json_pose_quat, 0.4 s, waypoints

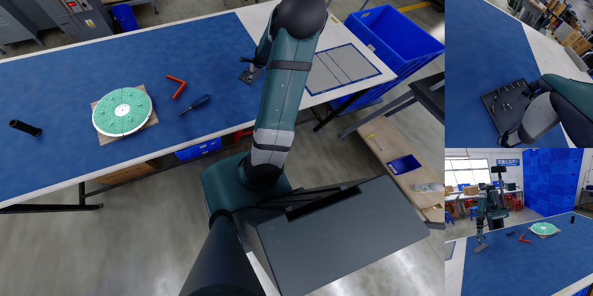R 601 -229 43, 0 13 -99, 83 -56 -8, 49, tips 16 3 124, 15 89 124, 6 44 75. Base. Camera -7 155 686, 34 -12 -93, -33 -95 0
{"arm": {"position": [0.601, -0.229, 0.043], "rotation": [0.058, -0.882, -0.466, -0.030], "gripper": 0.049, "thumb": [0.016, 0.003, 0.124], "index": [0.015, 0.089, 0.124], "middle": [0.006, 0.044, 0.075]}, "base": [0.000, 0.000, 0.000]}

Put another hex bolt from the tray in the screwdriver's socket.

{"arm": {"position": [0.609, -0.243, 0.029], "rotation": [0.035, -0.905, -0.412, -0.099], "gripper": 0.023, "thumb": [0.017, 0.023, 0.106], "index": [0.017, 0.070, 0.108]}}
